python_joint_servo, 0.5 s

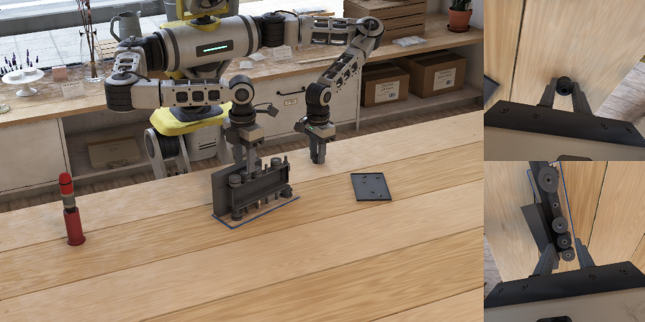R joints 93 28 -92 95 -88 89 -35, 455 -86 916, 0 1 -100, 98 20 0, 39. L joints 85 64 -116 131 -112 69 -15, 298 238 776, -1 0 -100, -100 -7 1, 29. Torso joints 361. Base. Camera 1830 -756 1752, -79 38 -47, 45 89 -4
right.servo_j([1.617, 0.488, -1.600, 1.651, -1.528, 1.555, -0.609])
right.gripper.move(0.039)
left.servo_j([1.489, 1.119, -2.018, 2.283, -1.958, 1.212, -0.259])
left.gripper.move(0.029)
torso.move(0.361)
base.move(0.000, 0.000, 0.000)

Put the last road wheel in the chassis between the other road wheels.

right.servo_j([1.590, 0.565, -1.508, 1.694, -1.462, 1.465, -0.643])
right.gripper.move(0.053)
left.servo_j([1.534, 1.207, -1.954, 2.302, -1.823, 1.183, -0.291])
left.gripper.move(0.019)
